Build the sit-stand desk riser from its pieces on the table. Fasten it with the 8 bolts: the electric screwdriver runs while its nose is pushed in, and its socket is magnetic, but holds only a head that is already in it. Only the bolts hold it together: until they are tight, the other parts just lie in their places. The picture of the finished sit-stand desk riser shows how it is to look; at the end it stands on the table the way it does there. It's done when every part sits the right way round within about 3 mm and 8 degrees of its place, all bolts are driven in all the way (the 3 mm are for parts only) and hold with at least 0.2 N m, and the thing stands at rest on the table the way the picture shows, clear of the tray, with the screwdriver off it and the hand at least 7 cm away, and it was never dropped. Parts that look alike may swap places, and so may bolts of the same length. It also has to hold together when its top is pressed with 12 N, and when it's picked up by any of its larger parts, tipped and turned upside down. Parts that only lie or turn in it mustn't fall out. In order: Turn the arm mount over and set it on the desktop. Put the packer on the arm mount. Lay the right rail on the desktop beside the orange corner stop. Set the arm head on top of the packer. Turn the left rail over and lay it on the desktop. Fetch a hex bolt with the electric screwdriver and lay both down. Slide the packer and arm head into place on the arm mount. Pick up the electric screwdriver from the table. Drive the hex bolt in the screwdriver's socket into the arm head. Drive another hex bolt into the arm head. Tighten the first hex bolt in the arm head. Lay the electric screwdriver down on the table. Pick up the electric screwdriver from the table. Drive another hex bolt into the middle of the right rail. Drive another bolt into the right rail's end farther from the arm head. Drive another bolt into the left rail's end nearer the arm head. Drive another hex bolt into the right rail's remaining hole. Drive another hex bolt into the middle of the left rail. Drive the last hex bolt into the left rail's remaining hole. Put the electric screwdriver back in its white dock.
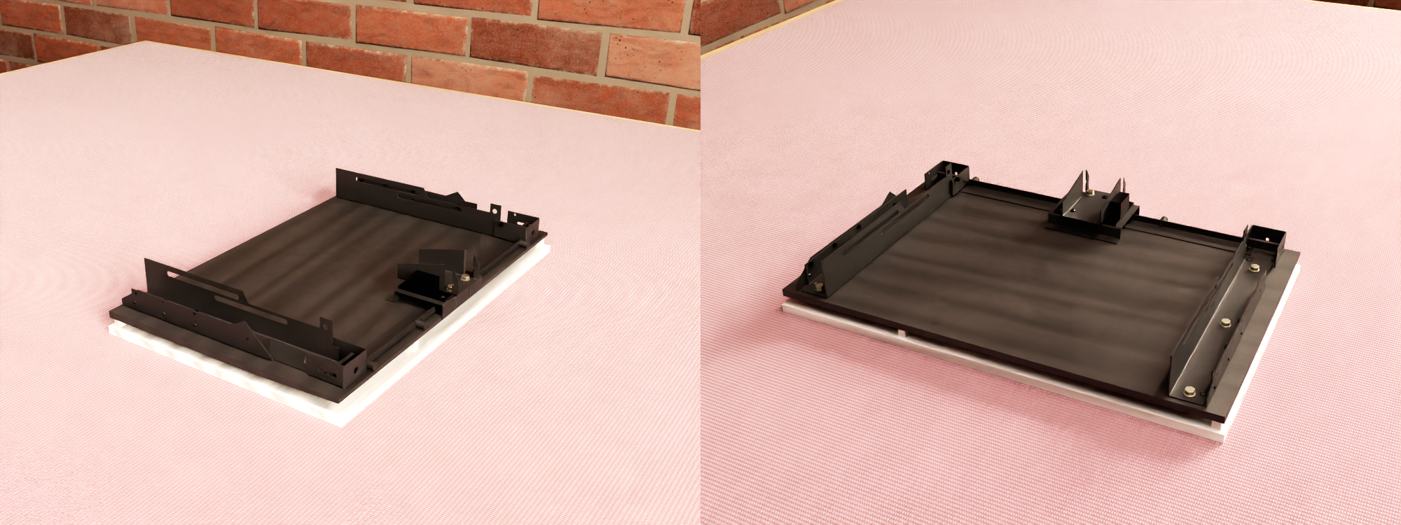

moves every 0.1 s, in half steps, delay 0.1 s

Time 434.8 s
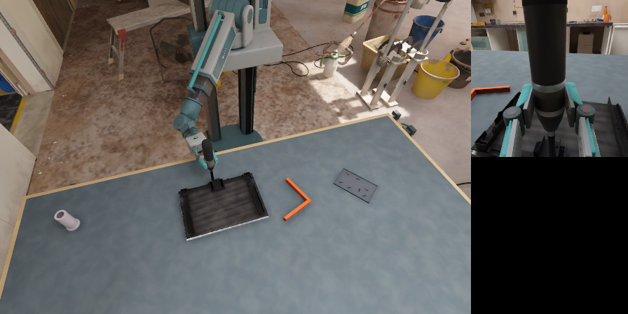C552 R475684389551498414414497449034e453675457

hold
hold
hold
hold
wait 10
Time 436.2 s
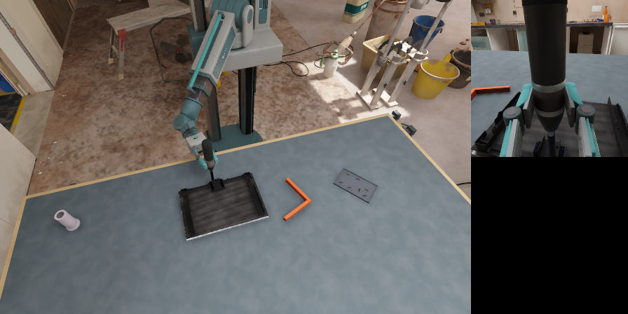C552 R475684389551498414414497449034e453675457

hold
hold
hold
hold
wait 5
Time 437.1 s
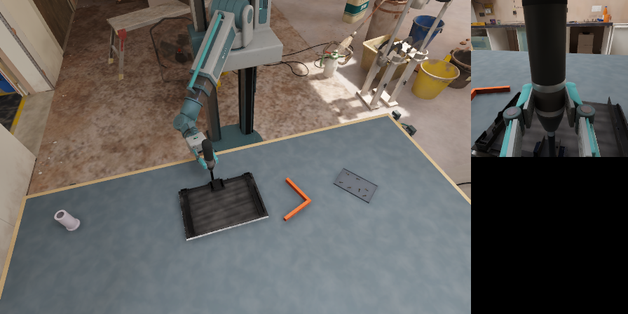C552 R475684389551498414414497449034e453675457

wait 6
R500500500
hold
R502502500
hold
R500500500
hold
R498500498
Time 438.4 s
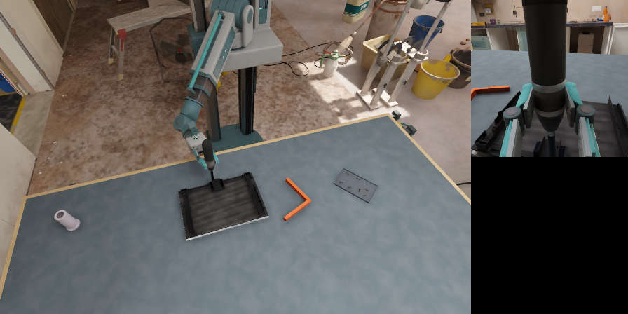C552 R475684389551498414414497449034e453675457

R500500500
hold
R502500502
hold
R500500500
R500500498
hold
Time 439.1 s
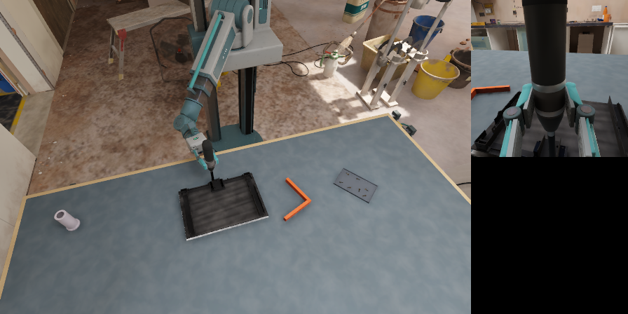C552 R476685388551498414414497449034e453676457

R502500500
R500500502
R498502502
hold
hold
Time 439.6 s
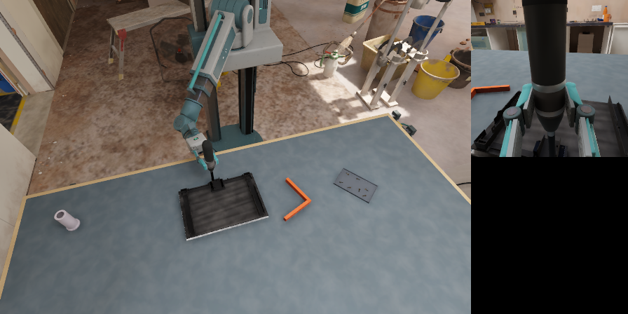C552 R475685388551498414414497449034e453676457

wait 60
R500500500
R500502500
R500506502
R500508502
R500510500
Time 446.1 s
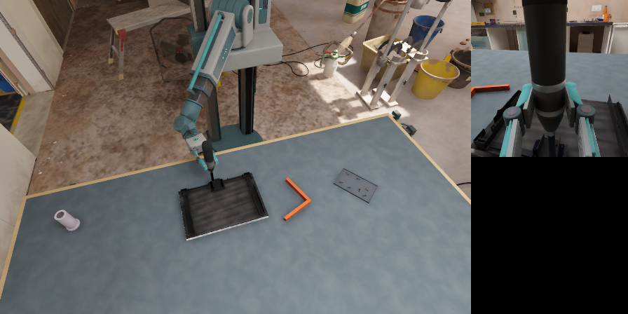C552 R475686388551498414414497449034e453676456

R500508500
R500510498
hold
R502506498
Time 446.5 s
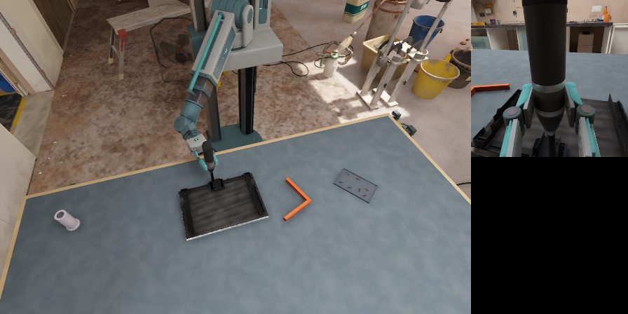C552 R475687389551497414414497449034e453678457

hold
hold
hold
R500506498
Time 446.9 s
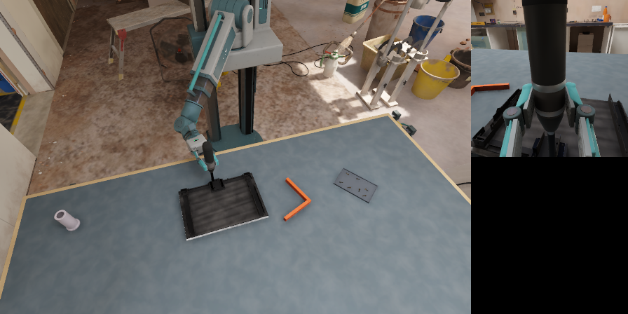C552 R475687389551497414414497449034e453678456

hold
hold
R500506498
hold
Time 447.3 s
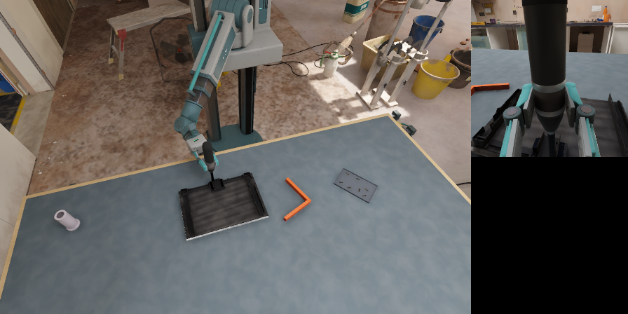C552 R475687389551497414414497449034e453678456

hold
hold
hold
R502506498
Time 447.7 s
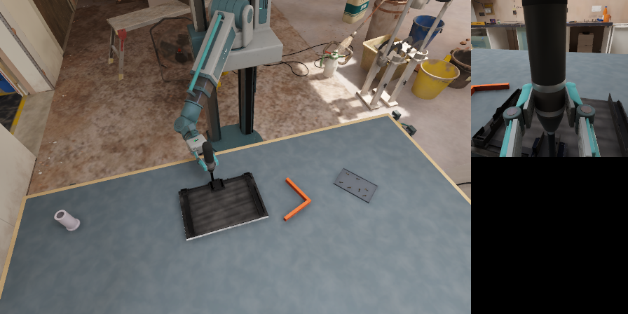C552 R475687389551497414414497449034e453678456

R502508498
hold
hold
R500508498
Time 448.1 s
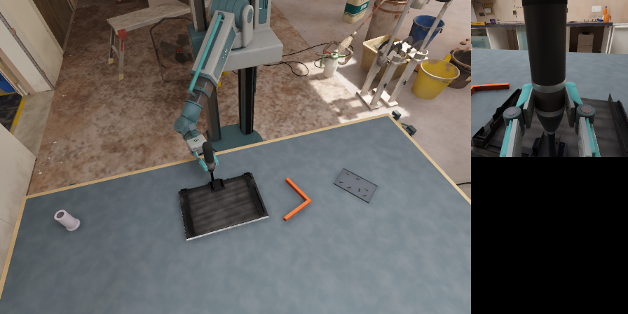C552 R475687389551497414414497449034e453678456

hold
hold
R500508498
hold
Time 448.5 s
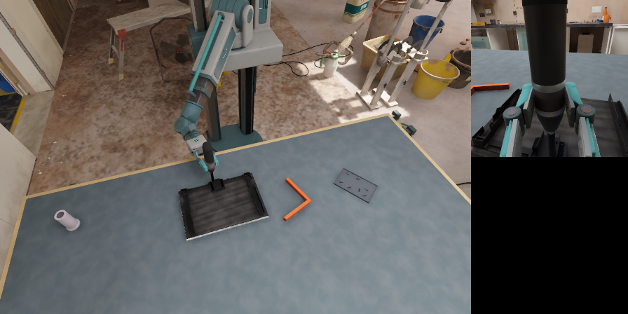C552 R475687389551497414414497449034e453679456

R502510500
hold
R502510498
hold
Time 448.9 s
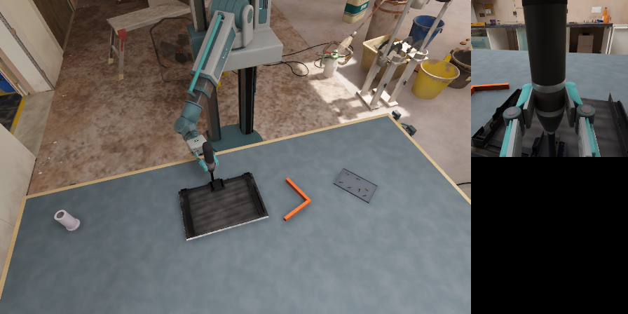C552 R475687389551496414414496449034e453679456

hold
hold
hold
hold
